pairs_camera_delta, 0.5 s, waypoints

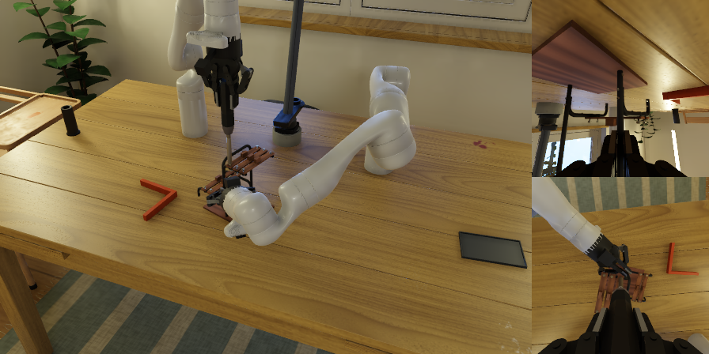R -90 -182 1055, 0 83 56, -89 -25 37, 30. L -104 40 1213, -29 -14 95, -95 19 -27, 6. Camera 814, -1 -82 -57

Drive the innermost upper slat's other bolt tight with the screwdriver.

R: position x=-1 y=+7 z=+5 rotation rx=+0.0 ry=+0.1 rz=-0.2 grip=-10 | L: position x=+1 y=+7 z=+5 rotation rx=-0.6 ry=+0.1 rz=-0.2 grip=-6
